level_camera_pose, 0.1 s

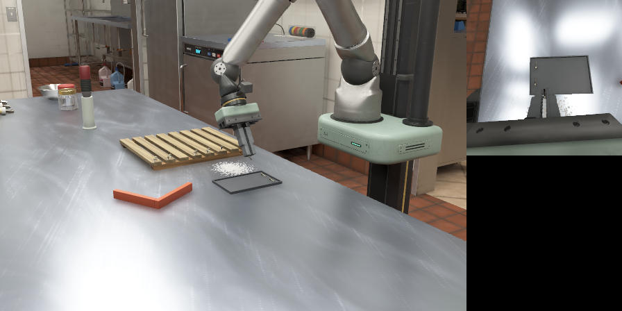R 40 390 1284, 28 86 -43, -84 0 -54, 6. Base. Camera 455, 0 30 95, 100 0 0
R510598571528586457416500446006 B500500500

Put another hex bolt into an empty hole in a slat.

R506597578520593469416500446000
